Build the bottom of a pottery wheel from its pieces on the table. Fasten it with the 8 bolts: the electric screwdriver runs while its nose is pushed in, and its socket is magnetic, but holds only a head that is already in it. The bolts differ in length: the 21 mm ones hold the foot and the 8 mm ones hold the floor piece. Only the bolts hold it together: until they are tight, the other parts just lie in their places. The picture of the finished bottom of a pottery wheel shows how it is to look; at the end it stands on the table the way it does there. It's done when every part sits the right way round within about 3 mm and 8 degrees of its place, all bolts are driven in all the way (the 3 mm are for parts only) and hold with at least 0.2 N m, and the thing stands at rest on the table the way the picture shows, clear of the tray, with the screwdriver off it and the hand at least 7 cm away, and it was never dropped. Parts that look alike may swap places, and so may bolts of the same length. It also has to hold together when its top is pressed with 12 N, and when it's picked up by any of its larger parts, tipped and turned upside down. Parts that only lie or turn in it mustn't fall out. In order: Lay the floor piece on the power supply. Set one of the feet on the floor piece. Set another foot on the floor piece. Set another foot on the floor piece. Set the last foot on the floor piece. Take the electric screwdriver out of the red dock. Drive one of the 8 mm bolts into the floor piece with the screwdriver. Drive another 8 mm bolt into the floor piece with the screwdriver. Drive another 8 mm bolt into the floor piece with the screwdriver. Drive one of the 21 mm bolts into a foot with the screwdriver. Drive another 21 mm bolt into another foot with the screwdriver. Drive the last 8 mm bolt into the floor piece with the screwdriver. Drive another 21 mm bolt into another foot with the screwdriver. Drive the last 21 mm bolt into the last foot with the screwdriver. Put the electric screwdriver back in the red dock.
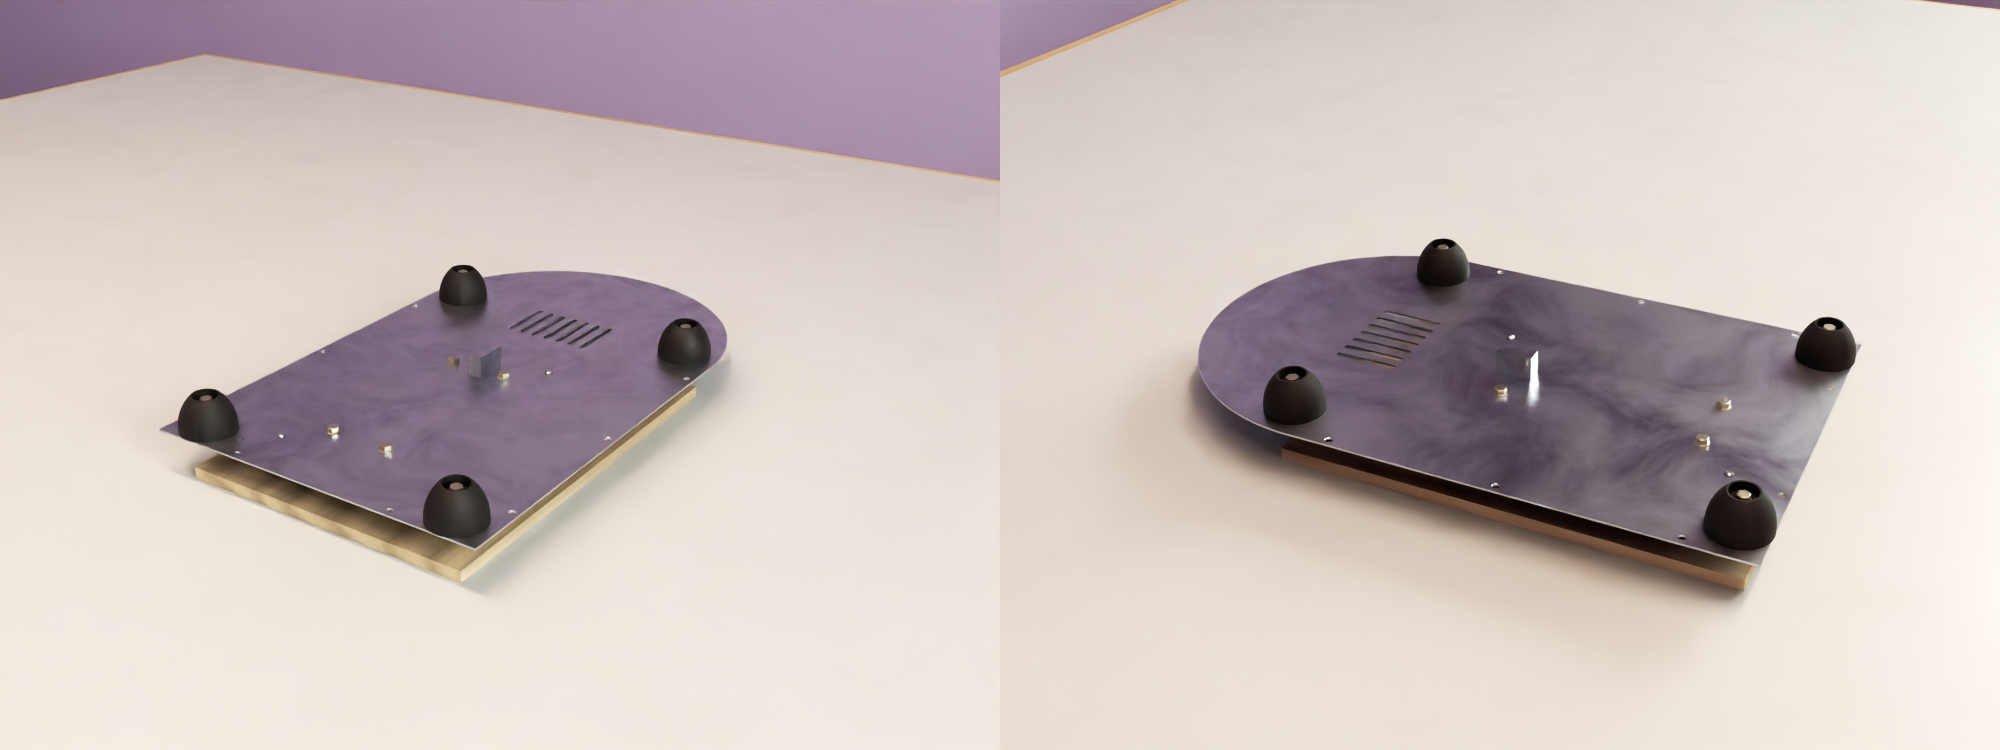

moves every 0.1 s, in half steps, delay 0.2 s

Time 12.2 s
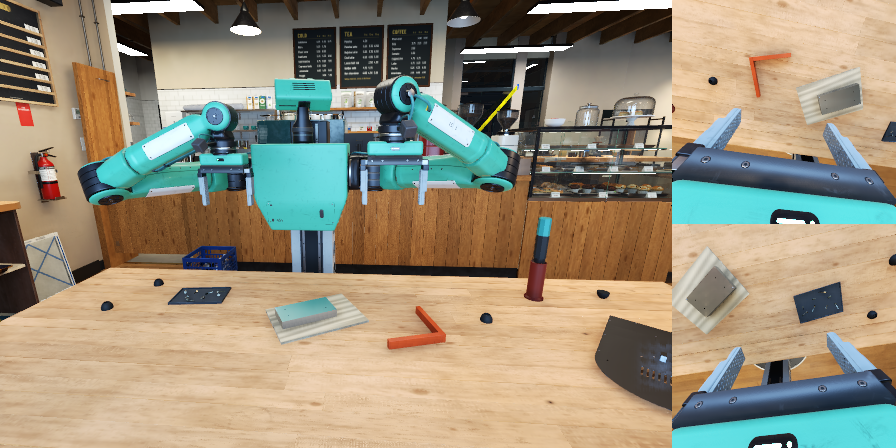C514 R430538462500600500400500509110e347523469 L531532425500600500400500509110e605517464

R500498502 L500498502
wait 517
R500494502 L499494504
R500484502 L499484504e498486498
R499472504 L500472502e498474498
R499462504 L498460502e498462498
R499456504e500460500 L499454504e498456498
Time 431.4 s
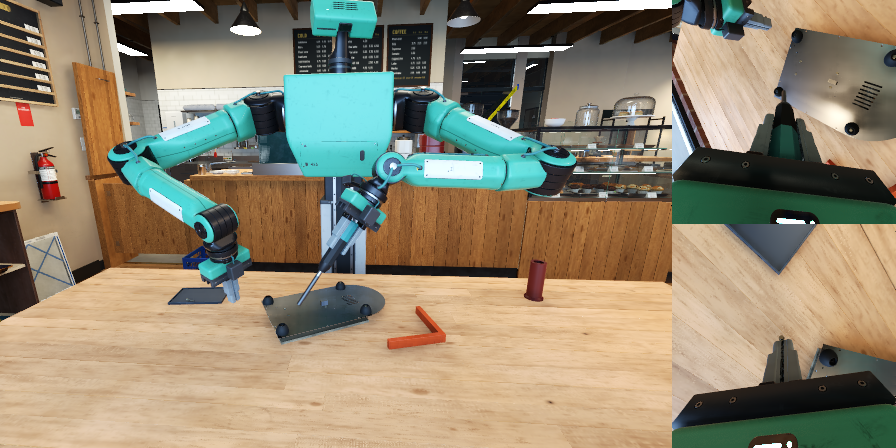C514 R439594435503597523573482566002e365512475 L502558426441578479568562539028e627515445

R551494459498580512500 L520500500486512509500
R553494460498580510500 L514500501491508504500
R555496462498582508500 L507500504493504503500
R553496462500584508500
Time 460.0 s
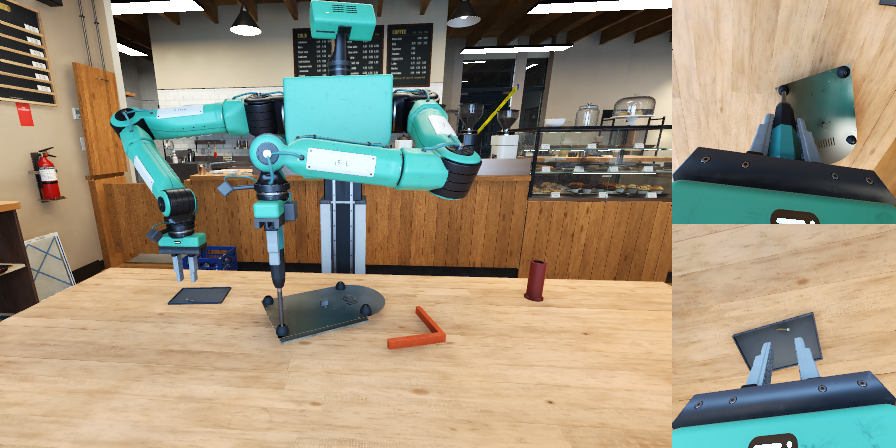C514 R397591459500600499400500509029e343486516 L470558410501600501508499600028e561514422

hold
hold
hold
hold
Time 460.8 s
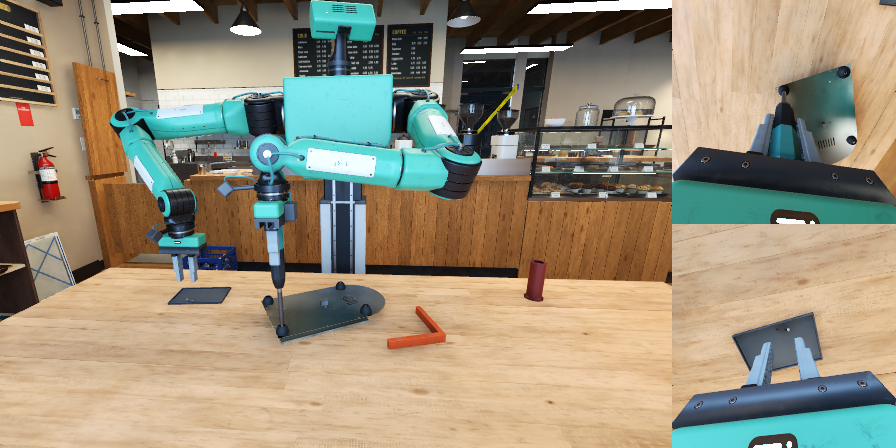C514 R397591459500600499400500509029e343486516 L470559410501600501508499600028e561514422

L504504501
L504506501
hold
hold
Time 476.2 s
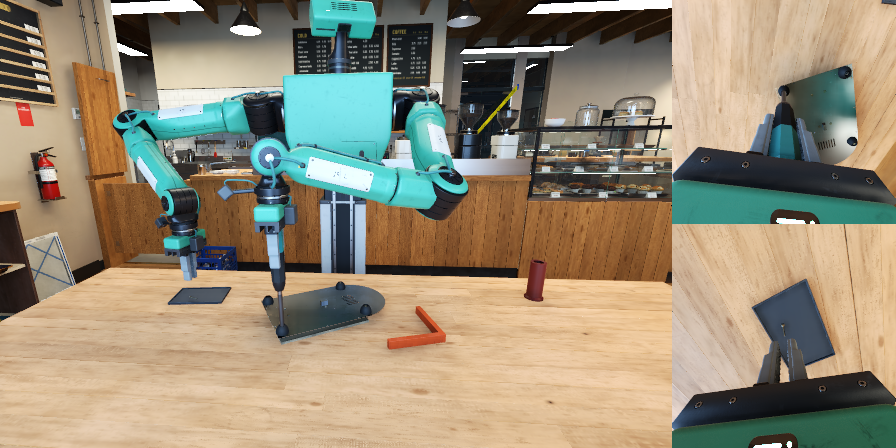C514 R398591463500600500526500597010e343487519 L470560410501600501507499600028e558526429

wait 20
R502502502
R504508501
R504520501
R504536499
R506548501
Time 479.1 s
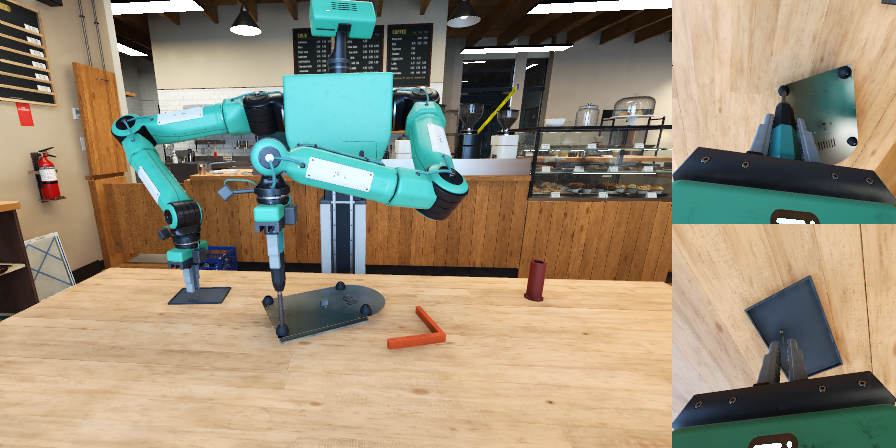C514 R399601463500600500526500597010e344492515 L470560410501600501507499600028e558526429

R502508500
R502504500
hold
R502500500
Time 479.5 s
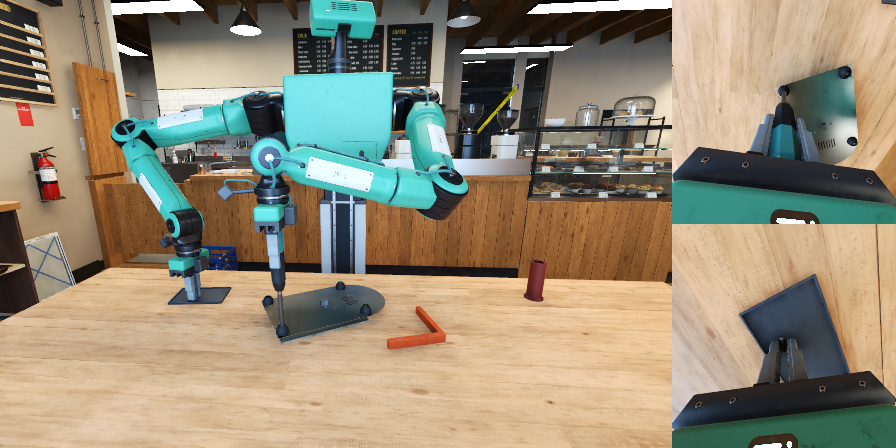C514 R399606463500600500526501597010e345494513 L470560410501600501507499600028e558526429

R502500502500500500489
hold
hold
hold
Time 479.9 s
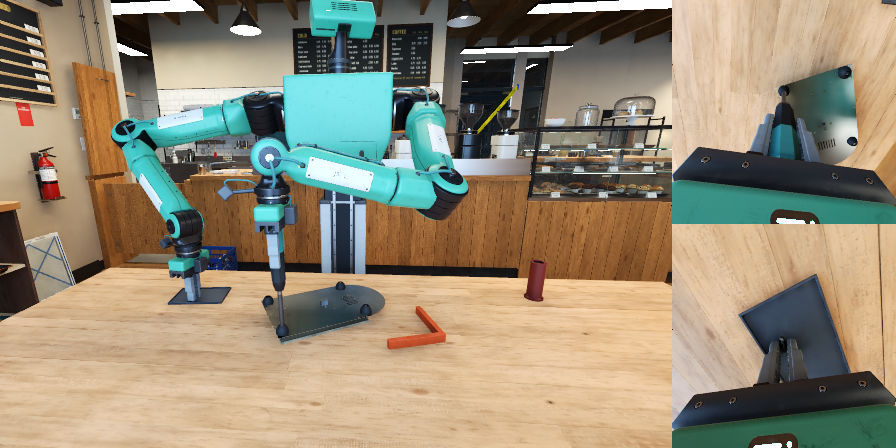C514 R399606463500600500526500597002e345494513 L470560410501600501507499600028e558526429

hold
hold
hold
hold
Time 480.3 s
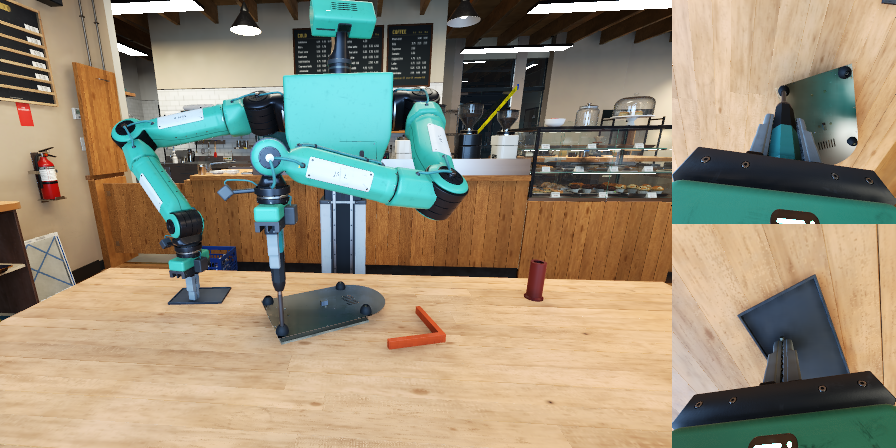C514 R399606463500600500526500597001e345494513 L470560410501600501507499600028e558526429

hold
hold
hold
hold
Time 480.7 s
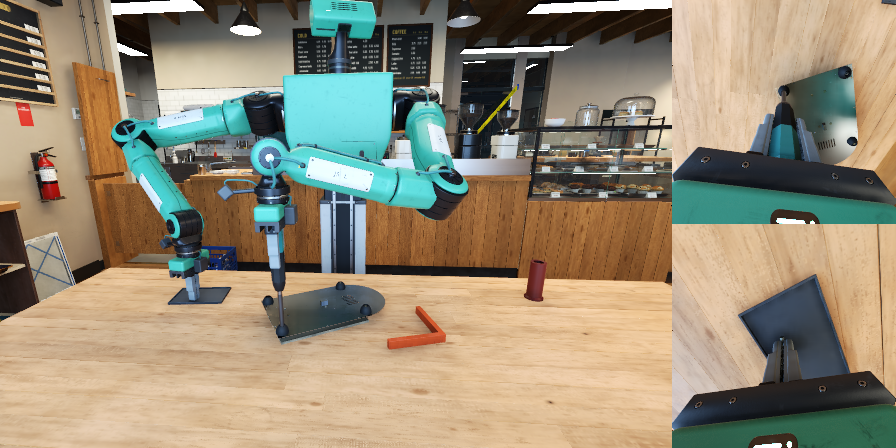C514 R399606463500600500526501597002e345494513 L470560410501600501507499600028e558526429

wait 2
R502496500
R502490500 L504504503e501494496
R504480499 L504500503e504484491
R507466497 L504492501
R518458489502512498500 L504484501e503474486
R540464475506538491500 L504476503e504460478
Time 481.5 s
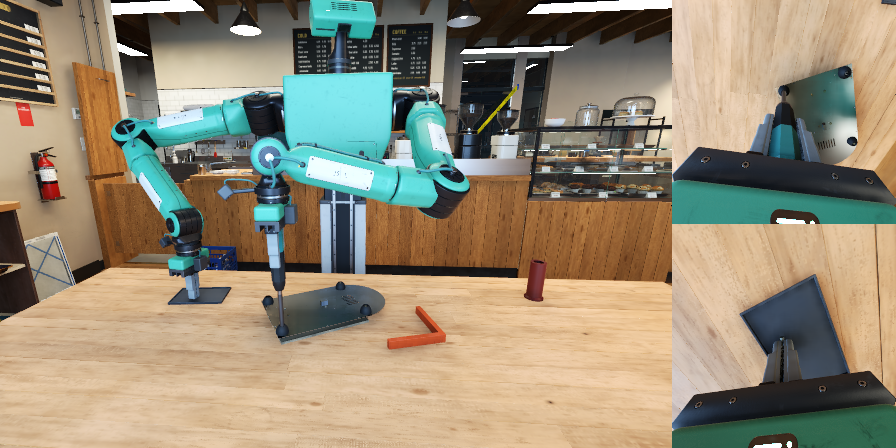C514 R399604462500600499526501597001e345494513 L470560410501600501507499600028e559524428

R563474462507560485500 L507464504500502500500e509454477
R577486451511572484500 L514464509499508506500
R583490445513576484500 L524470513496518511500
R585492442517578485500e526536432 L534484515490528518500
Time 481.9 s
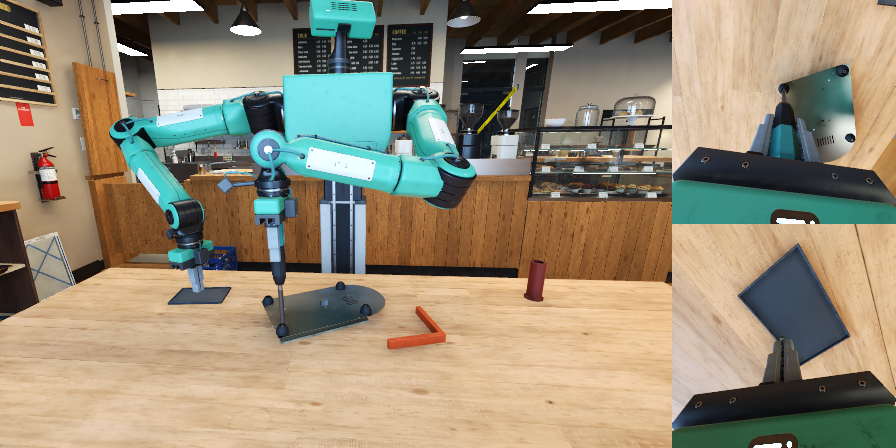C514 R407597457506600502548495588001e346494510 L470556410501600501508499600028e560518425

R585492442519578486500 L539496518487536522500
R585492444521576486500 L543504519487540526500
R583494445525576487500 L547508522485542525500
R581494445527574487500 L547508522481540523500e590528529
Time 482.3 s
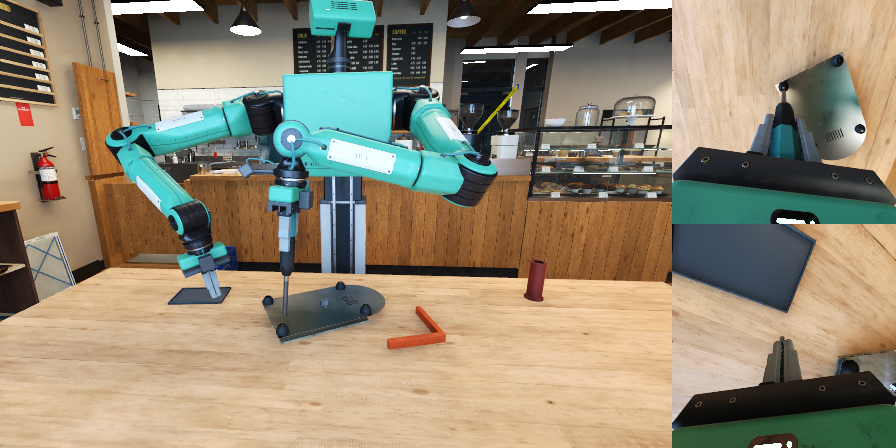C514 R426596444521597508588477541001e352504494 L477553413487599495529509595028e578519426

R583496443529574488500e541536437 L546508524479540522500
R587494446533572490500 L546506524479538522500
R589492445537572491500 L549506522477538522500
R587494444538572492500 L548508524474538519500
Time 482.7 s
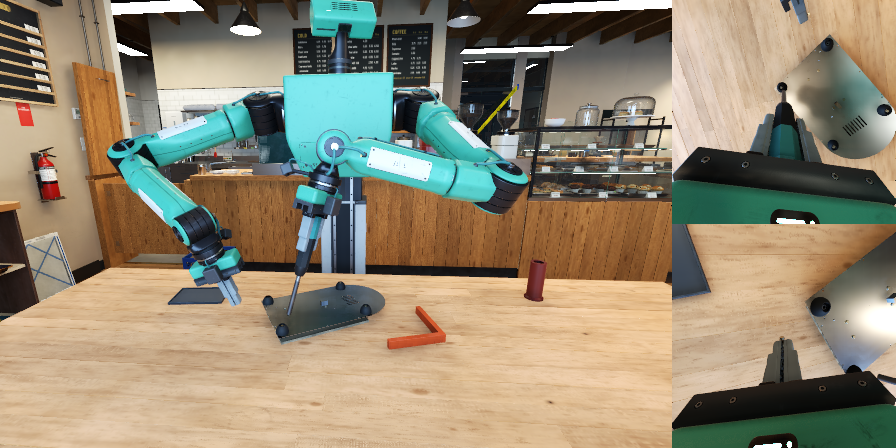C514 R441595433534593512594467492001e358510485 L485555416470595489550525583028e592523431

R581496443540570492500 L547508522472536519500
R579494443542568492500 L547506522471534521500
R581492445546566495500 L547506520472532519500
R580490449548564495500 L543506519472528517500
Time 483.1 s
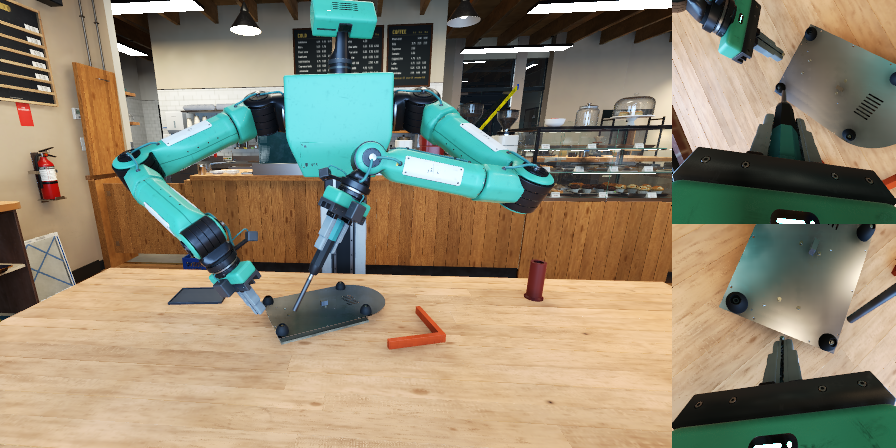C514 R460594420549586517570474433001e372519471 L496557421451585483566549557028e617525444

R574486458542554496500 L535506517475524513500
R556480477525532497500 L527504516480520510500
R538478492510514500500 L520500512484514509500
R520482500 L513498509489508506500
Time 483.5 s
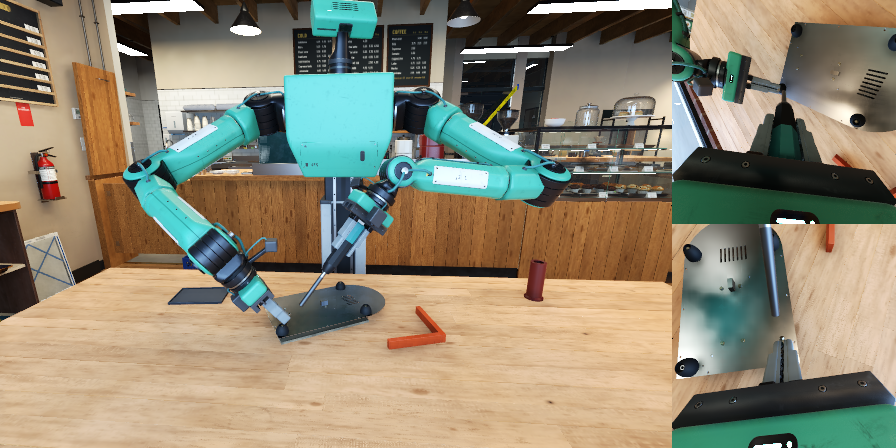C514 R476592410559578521535498406001e382523463 L504558424438575478568566533028e631523454

R509490504 L507496506493506503500
hold
R502498502
R500498502
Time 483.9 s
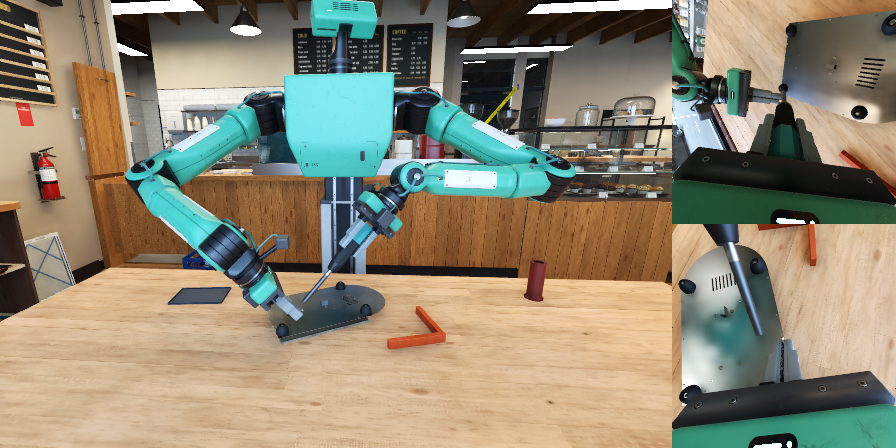C514 R480589409560578520532500405001e383522461 L507559426434572477567570524028e634522457

hold
hold
hold
hold
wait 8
